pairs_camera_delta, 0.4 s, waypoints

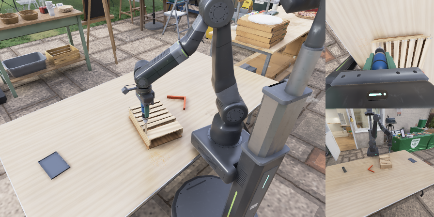R -85 18 1063, -1 80 60, -44 -54 71, 32. Base. Camera 1645, 0 -79 -61

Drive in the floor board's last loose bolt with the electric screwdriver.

position x=-1 y=-5 z=-4 rotation rx=+0.0 ry=-0.3 rz=+0.1 grip=-32 | base forward=+0 left=+0 turn_left=+0.0
